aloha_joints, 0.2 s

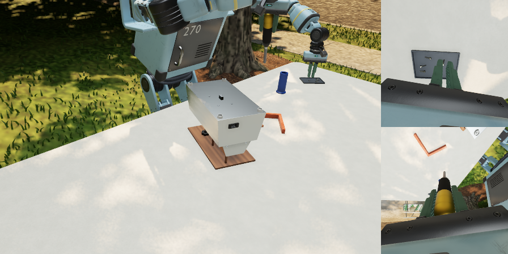R joints 114 26 -69 85 117 -96 127, 476 -53 396, -25 44 -86, -87 -49 0, 31. L joints 72 87 -81 91 90 -58 -49, 363 581 43, 3 -5 -100, -78 -63 1, 9. Torso joints 452. Base. Camera 1072 -947 620, -63 59 -51, 67 74 1
[1.262, 1.514, -1.412, 1.582, 1.572, -1.020, -0.849, 0.08, 1.996, 0.458, -1.205, 1.487, 2.041, -1.669, 2.213, 0.28, 0.452, 0.000, 0.000, 0.000]

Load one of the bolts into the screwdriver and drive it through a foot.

[1.254, 1.509, -1.416, 1.575, 1.573, -1.008, -0.852, 0.09, 1.996, 0.459, -1.204, 1.486, 2.043, -1.669, 2.213, 0.00, 0.452, 0.000, 0.000, 0.000]
